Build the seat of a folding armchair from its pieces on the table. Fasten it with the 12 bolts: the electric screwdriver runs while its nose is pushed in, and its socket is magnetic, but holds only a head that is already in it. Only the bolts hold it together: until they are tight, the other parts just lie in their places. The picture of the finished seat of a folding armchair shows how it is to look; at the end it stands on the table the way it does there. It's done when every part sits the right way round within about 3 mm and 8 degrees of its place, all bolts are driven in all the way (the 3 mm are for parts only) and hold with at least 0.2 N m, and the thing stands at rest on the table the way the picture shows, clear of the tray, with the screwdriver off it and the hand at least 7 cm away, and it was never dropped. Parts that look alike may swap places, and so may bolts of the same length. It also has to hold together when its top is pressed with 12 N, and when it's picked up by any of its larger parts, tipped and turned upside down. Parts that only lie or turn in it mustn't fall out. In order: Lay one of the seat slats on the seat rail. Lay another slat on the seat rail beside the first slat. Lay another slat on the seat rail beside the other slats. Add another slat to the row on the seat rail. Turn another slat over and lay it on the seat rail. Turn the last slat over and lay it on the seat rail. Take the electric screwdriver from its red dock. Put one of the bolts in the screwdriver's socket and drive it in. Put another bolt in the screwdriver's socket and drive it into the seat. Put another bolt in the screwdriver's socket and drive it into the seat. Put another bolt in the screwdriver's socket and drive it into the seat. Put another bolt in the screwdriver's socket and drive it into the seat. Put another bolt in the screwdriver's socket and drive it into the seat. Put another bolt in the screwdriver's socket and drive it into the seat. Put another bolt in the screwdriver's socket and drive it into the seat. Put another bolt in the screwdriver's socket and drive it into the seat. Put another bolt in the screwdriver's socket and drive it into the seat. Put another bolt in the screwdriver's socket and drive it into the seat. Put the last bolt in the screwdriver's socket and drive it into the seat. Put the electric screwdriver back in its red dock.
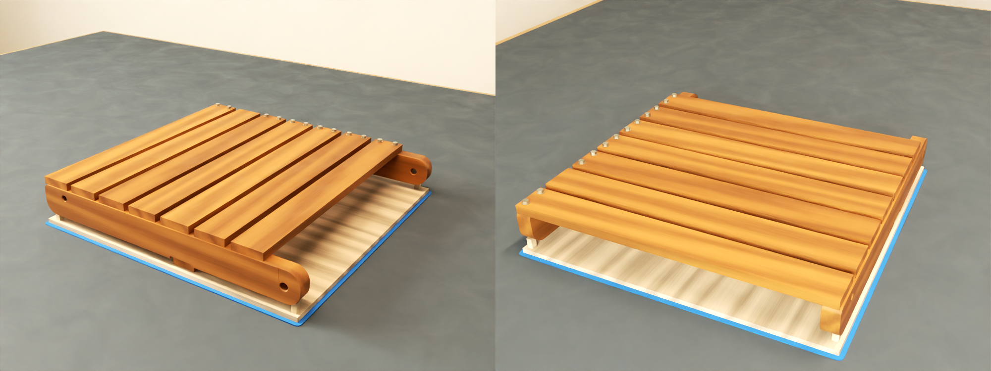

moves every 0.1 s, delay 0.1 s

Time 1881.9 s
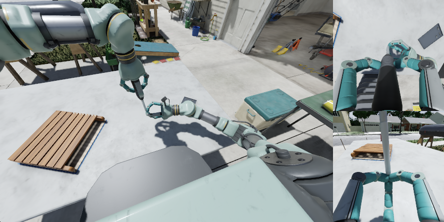C550 R472620347401514503509550586000t500493633i507504633m493504632e589612306 L470579344508600505555491583028t500521632i519485633m482489632e413516295 E482550

L510498516486488507500t501486491
L518498508492487513500t501486491
L521497499499487516500t501486491
L517497489507488514500t501486491
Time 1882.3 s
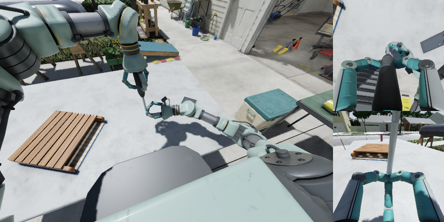C551 R472620347401513503509550586000t500493633i507504633m493504632e589612306 L472579350504599489540509591028t500521632i518485633m482489632e427517300 E482550

L510497482513488509500t501486491i478515481
L499497479515487501500t501486491
L490497480514487494500t501486491
R499499499t500504497i495497496 L483497487509487488500t501486491
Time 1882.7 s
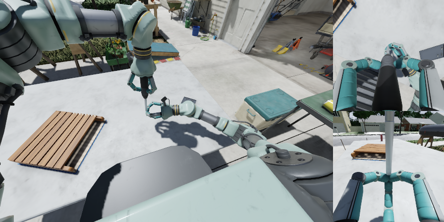C551 R472619347401513503509550586000t500493633i507504633m493504632e588612306 L476579346491600501524501597028t500521632i518485633m482489632e428512298 E482550

L480498495503488486500t501486491
L486498506495487489500t501486491
L495498513490487495500t501486491
L504497511491488502500t501486491i479515482
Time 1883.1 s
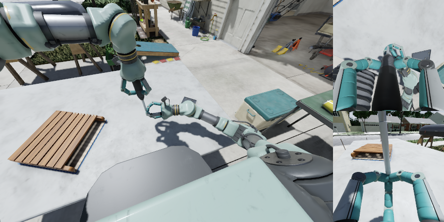C550 R472620348401514503509550586000t500493633i507504633m494504632e589612306 L471579344506600507506493600028t500521632i518485633m482489632e414516295 E482550

L509497505495490506500t501486491i479514482
Rt500504498 L507496499499493505500t501486491
L502495497t501486491i478515481
L498494497t501486491
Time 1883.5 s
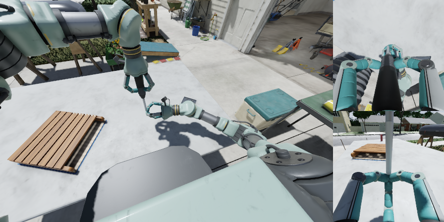C551 R472620347401513503509550586000t500493633i507504633m494504632e588612306 L473578347502600499493501600028t500521632i519485633m482489632e421515297 E482550

L499494498t501486491m518508487
L500494499t501486491i479514482
Lt501486491
Lt501486491
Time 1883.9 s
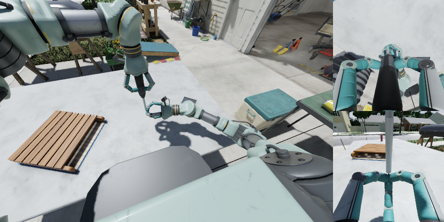C551 R472619347401514503509550586000t500493633i507504633m494504632e589612306 L473577347501600499492501600028t500521632i519485633m482489632e422515297 E482550

Lt501486491
Lt501486491
Lt501486491
Lt501486491
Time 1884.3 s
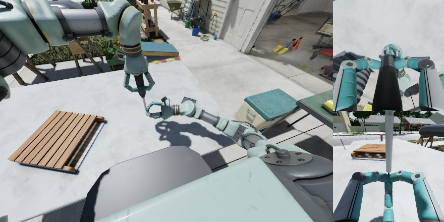C551 R472620347401514503509550586000t500493633i507504633m494504632e589612306 L473577347501600499492501600028t500521632i519485633m482489632e422514297 E482550

Lt501486491
Lt501486491
Lt501486491
Lt501486491
Lt501486491i479515482
Lt501486491
Lt501486491
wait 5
Rt500504497
Ri495497497
hold
hold
Rt500503498i497498498m503498498 Lt501486490
Rt500501500i499500500m501500500 Lt501486490
Rt500499500i501501500m499501500 Lt501486490
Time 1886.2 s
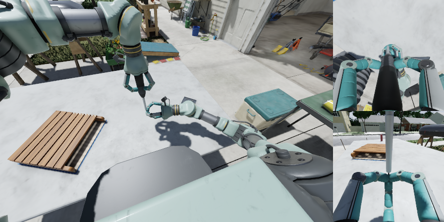C551 R472619347401514503509550586000t500493633i507504633m494504632e589612306 L473577347501600499492501600028t500521632i519485633m482489632e422514297 E482550

Rt500497500i502501500m498501500 Lt501486490
Rt500495500i504502500m496502500 Lt501486490
Ri503502500 Lt501486490
Lt501486490
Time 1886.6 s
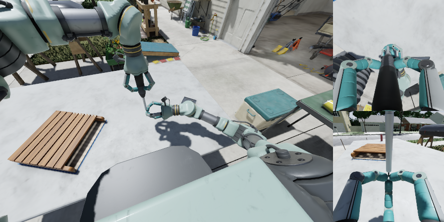C551 R472620347401514503509550586005t500490633i509505633m492505632e589612306 L473577347501600499492501600028t500521632i519485633m482489632e422514297 E482550

Lt501486490
Lt501486490
Lt501486490
Lt501486490
L500496498t501486490
L500494498t501486490
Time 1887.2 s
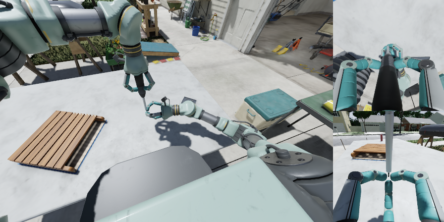C551 R472620347401514503509550586010t500487633i511507633m489507633e589612306 L473577347501600499492501600028t500521632i519485633m482489632e422514297 E482550

L500492497t501486490
R501499499 L500487497t501486490
R507498499 L499475497t501486490
R516498502499500497500 L499464498t501486490
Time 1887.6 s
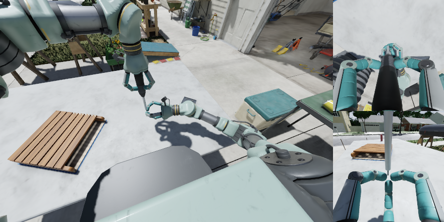C551 R472620347401513503509550586010t500487633i511507633m489507633e589612306 L473575347501600499492501600028t500521632i519485633m482489632e422513297 E482550

R526498508497500490500 L500459499t501486490
R535500516495501483500 L501464499t501486490
R540501523493502478500 L500477500t501486490
R542503526492503476500 Lt501486490
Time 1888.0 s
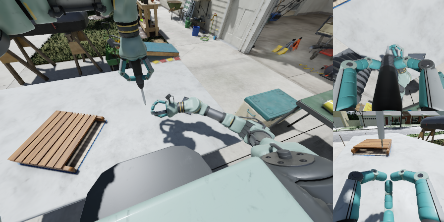C551 R481620351403524503515551585010t500487633i511507633m489507633e596604309 L473562347501600500492501600028t500521632i519486633m482489632e425506294 E482550

R542504526492504474500 Lt501486490
R543505524493504474500 Lt501486490
R544505524494504474500 Lt501486490
R545505524494504474500 L500498497t501486490m517509488
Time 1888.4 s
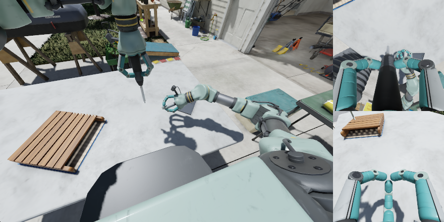C551 R498623361416554503536551578010t500487633i511507633m489507633e603588316 L473560347501600499492501600028t500521632i519486633m482489632e426505293 E482550

R544505524494505474500 Lt501486490
R543504524494506474500 Lt501486490
R541503524495506475500 Lt501486490
R540503524495507475500 Lt501486490i478515481
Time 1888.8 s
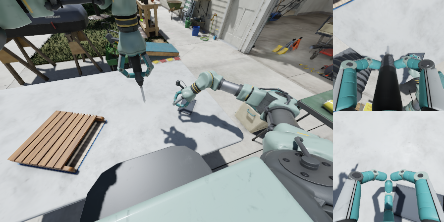C551 R515626370439579502556542571010t500487633i511507633m489507633e603576321 L473560347501600499492501600028t500521632i519486633m482489632e426505293 E482550

R540504524496507474500 Lt501486490
R540504524497507474500 Lt501486490i478515482
R539503525498507474500 Lt501486490
R537504524498507475500 Lt501486490
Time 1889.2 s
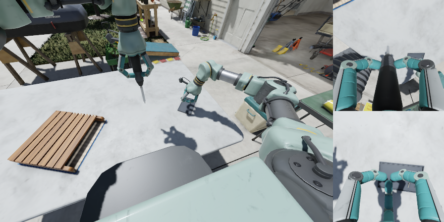C551 R532629380468595501574524563010t500487633i511507633m489507633e598567327 L473560347501600499492501600028t500521632i518486633m482490632e426505293 E482550

R532508520499506478500 Lt501486490i479515482
R524513514499504482500 Lt501485490
R514518507500502490500 Lt501485490
R506519502 Lt501485490
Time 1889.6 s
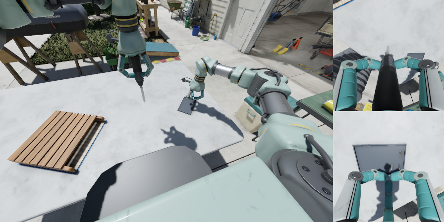C551 R545631388494600501582505557010t500487633i511507633m489507633e590563332 L473560347501600499492501600028t500521632i518486633m482490632e426505293 E482550

R502515498 Lt501485490
R500508497 Lt501485490
R499502498 Lt501485490
Lt501485490
